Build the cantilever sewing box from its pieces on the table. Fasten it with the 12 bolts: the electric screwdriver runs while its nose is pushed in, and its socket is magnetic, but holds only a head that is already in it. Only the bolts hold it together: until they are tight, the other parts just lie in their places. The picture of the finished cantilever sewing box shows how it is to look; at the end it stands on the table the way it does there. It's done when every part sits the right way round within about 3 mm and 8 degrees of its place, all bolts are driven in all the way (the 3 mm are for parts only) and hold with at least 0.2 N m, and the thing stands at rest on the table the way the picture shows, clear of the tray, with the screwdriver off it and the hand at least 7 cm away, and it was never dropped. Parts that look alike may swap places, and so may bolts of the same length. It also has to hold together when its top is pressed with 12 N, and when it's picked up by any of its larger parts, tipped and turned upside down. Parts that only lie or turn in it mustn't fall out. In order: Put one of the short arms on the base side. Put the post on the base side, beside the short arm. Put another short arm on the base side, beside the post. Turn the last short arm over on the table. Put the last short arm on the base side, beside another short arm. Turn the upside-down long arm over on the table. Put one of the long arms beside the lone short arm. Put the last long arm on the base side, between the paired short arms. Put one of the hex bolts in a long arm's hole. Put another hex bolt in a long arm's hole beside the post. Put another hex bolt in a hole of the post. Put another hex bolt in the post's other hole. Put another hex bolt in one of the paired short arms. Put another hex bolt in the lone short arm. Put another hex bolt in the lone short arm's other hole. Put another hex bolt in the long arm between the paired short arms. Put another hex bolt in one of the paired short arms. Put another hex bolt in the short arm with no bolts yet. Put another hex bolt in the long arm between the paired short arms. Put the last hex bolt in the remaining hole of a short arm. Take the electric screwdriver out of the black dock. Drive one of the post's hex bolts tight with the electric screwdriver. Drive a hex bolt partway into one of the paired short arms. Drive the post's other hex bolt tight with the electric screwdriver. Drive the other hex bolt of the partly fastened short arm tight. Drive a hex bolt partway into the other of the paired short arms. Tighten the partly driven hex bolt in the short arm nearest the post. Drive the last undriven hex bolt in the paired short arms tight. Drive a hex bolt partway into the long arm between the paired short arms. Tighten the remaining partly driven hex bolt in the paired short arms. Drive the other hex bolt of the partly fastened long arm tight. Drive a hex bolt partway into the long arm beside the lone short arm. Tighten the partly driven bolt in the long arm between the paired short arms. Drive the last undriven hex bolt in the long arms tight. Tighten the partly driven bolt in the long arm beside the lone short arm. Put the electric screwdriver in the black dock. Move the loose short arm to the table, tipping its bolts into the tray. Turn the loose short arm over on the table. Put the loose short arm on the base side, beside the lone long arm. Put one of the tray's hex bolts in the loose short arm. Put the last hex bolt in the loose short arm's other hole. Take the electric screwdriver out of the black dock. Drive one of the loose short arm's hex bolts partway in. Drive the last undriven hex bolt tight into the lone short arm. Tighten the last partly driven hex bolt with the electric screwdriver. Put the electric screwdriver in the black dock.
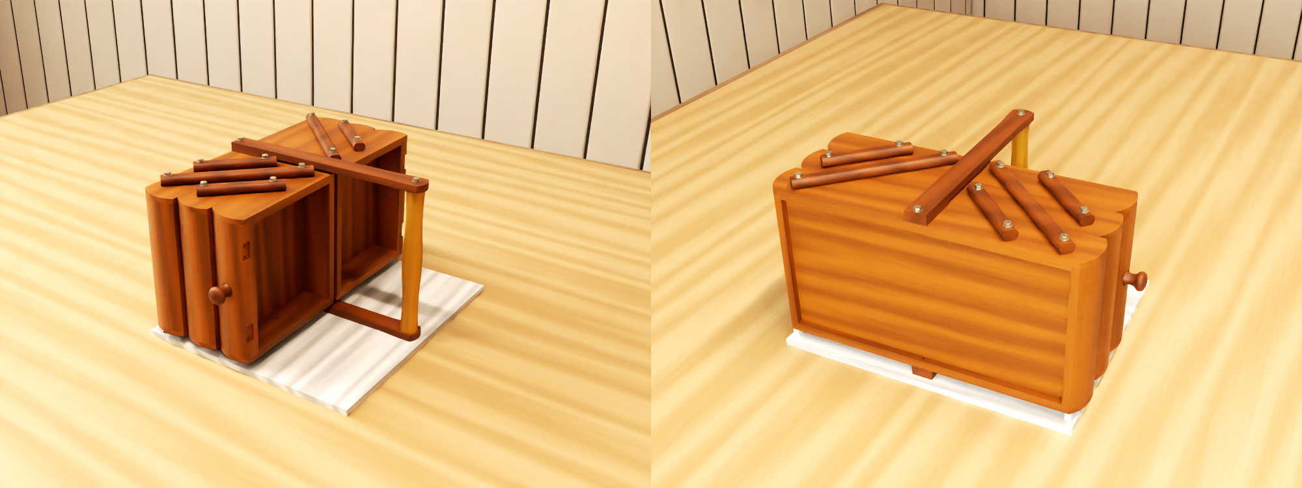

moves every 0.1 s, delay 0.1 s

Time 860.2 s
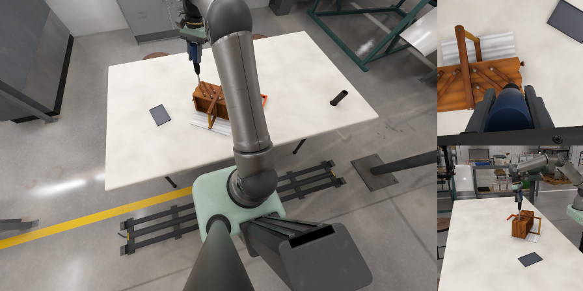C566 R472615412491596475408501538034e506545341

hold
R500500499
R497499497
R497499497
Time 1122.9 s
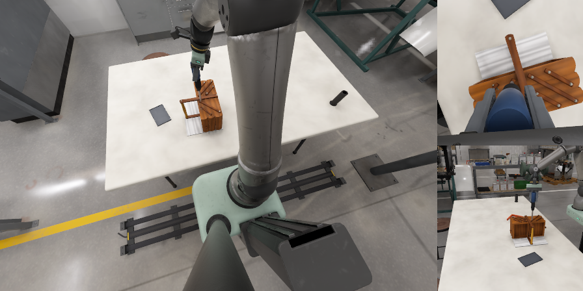C566 R473616388474596499499501600034e513521310

hold
hold
hold
hold
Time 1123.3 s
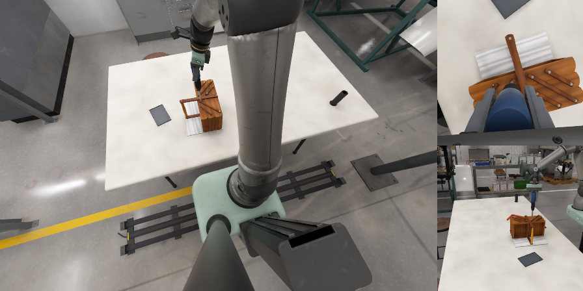C566 R473616388474596499499501600034e513521310

hold
R500503500
R500504500
hold
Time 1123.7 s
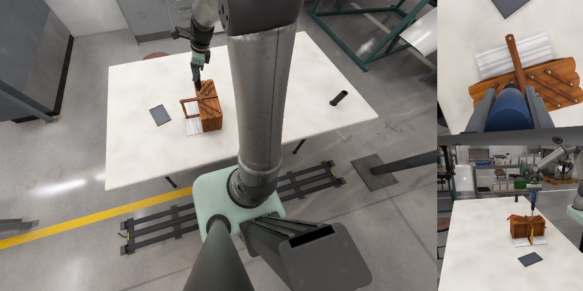C566 R473617388474596499499501600034e513521310

R500504500
hold
R500504500
hold
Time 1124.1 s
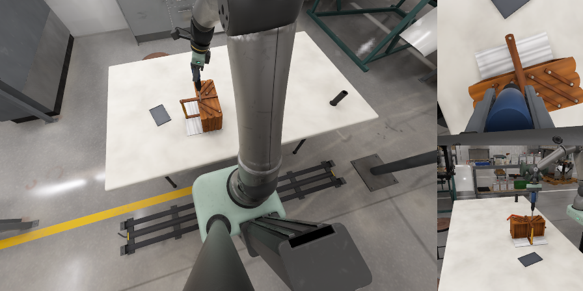C566 R473617388474596499499501600034e513521311

hold
hold
R500504500
hold
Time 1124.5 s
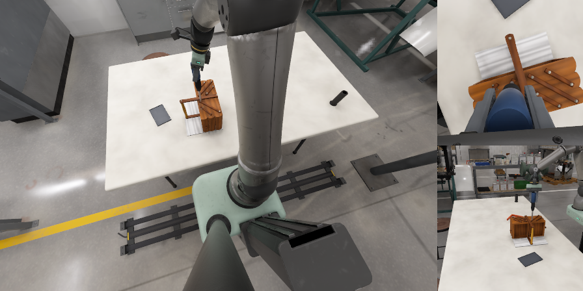C566 R473617388474596499499501600034e513521311

hold
hold
R500504500
hold
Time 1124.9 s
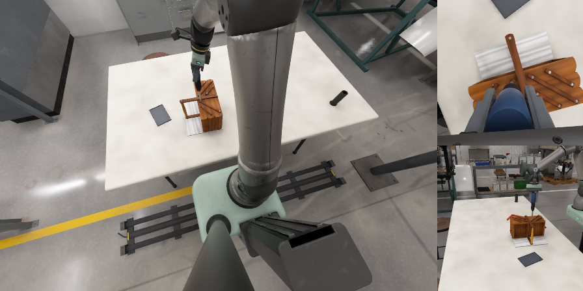C566 R473617388474596499499501600034e513522311

hold
hold
R500504500
hold
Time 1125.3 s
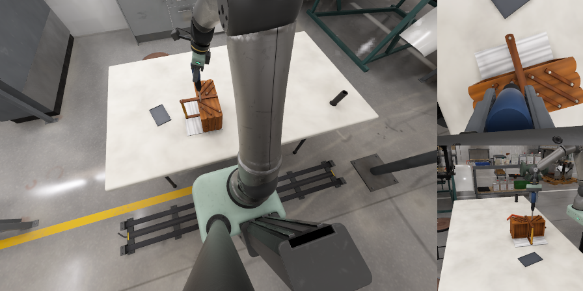C566 R473617388474596499499501600034e513522311

R500504500
hold
R500504500
hold
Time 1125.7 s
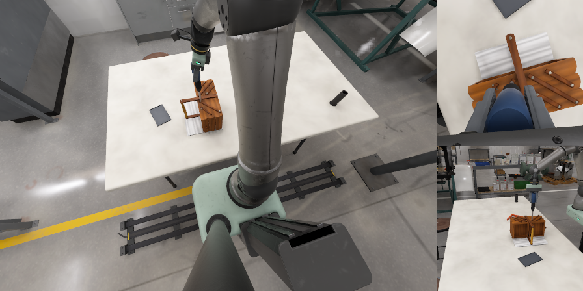C566 R473618388474596499498501600034e513522311

hold
hold
R500504500
hold
hold
hold
hold
hold
hold
R500505500
hold
R500504500
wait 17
R500503500500499500500
R500501500500497500500
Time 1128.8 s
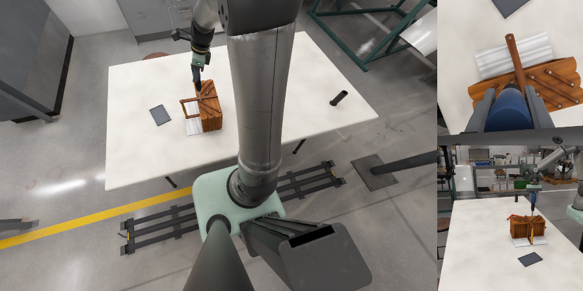C566 R473618388473596499498500600034e513522311

R500500500500495499500
R500500499500493499500
R500499499500493500500
R500499500500495500500
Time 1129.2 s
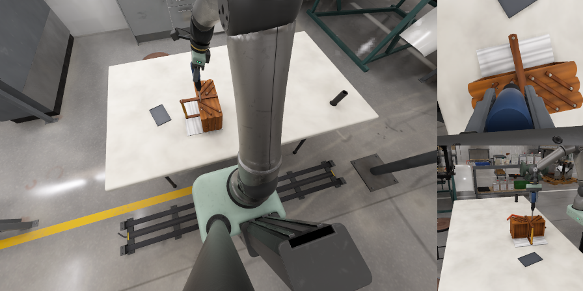C566 R473617388474596497489500599034e513522311

R500498500
R500496500
R501495500
R500495500
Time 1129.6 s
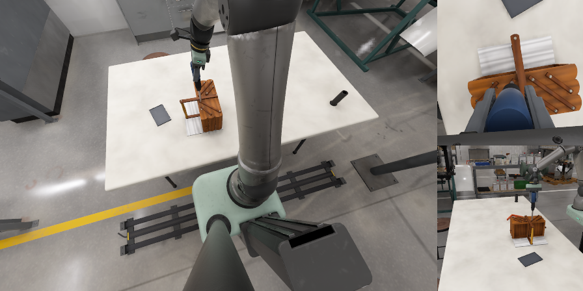C566 R473616388474597496487501599034e513522311

hold
R500499500
hold
hold
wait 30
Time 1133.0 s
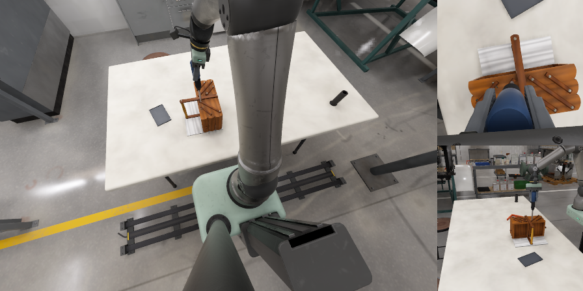C566 R473615388474597496487500599034e513522311

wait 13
R500496500
R501490500
R501484500
R501481500
R500481500
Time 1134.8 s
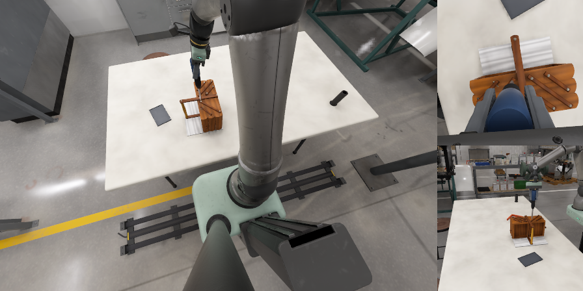C566 R474611388474597496487500599034e514521309

R500484499
R500489500
R500494500
hold
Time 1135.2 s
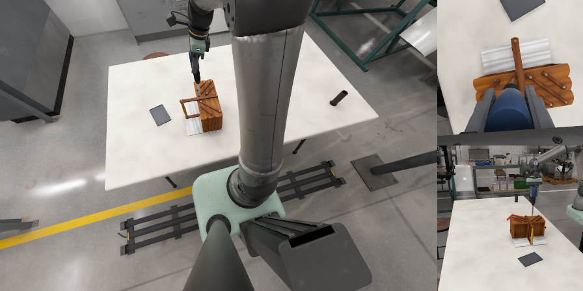C566 R474605388474597496487500599034e514520308

hold
hold
hold
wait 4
B500495500
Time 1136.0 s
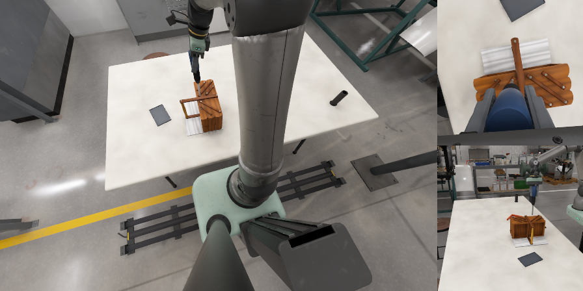C566 R474605388474597496487500599034e514520308

B500484500
B500471500
B500459500
B500450500
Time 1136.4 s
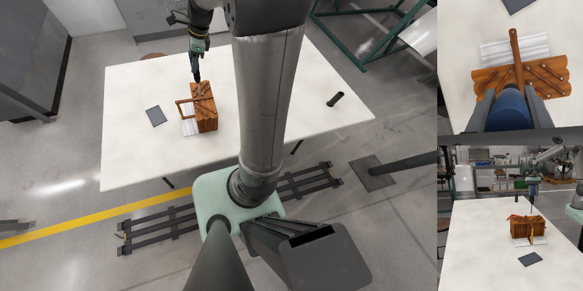C566 R474605388474597496487500599034e512520307

B500443500
B499439500
B499438500
B500440500
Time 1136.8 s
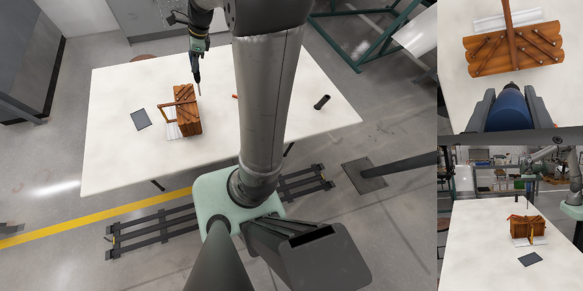C566 R474605388474597496487500599034e511520307

B500444500
B500451501
B500461501
B500472500
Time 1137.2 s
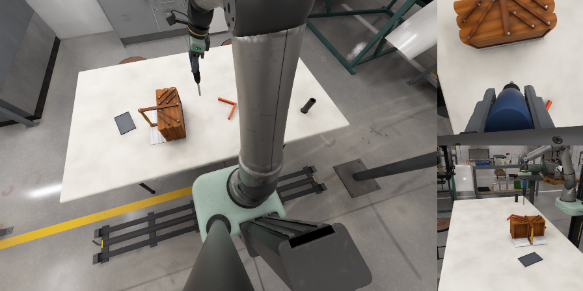C566 R474605388474596496487501599034e514520308

B500485500
hold
hold
hold
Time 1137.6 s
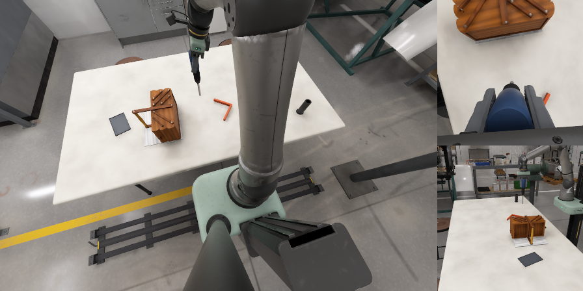C566 R474605388474597496487501599034e515520308

hold
hold
hold
hold
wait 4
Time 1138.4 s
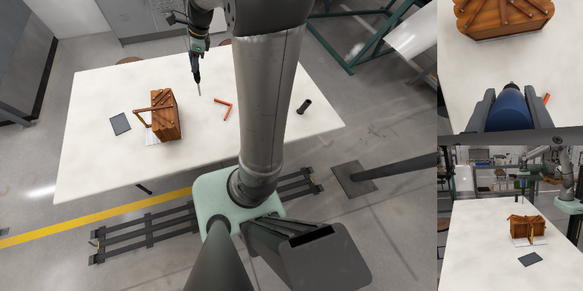C566 R474605388474597496487500599034e514520308

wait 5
R505499500
R513500501500501500500
R523500502500503500500
R530500502500504500500
R539500503500504500500
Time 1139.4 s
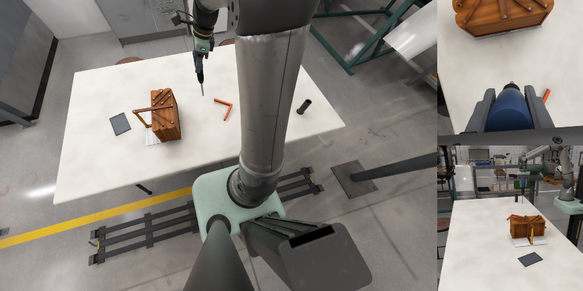C566 R483606388474597497491500600034e517519307

R546501504500505500500
R550501504500506500500
R552501503500506500500
R552501503500505500500
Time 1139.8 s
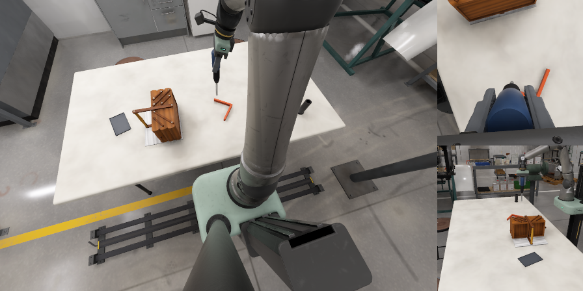C566 R501606390474596499498500600034e522518306

R551502503500505499500
R550503503500506499500
R551503503500506500500
R552503503500506500500
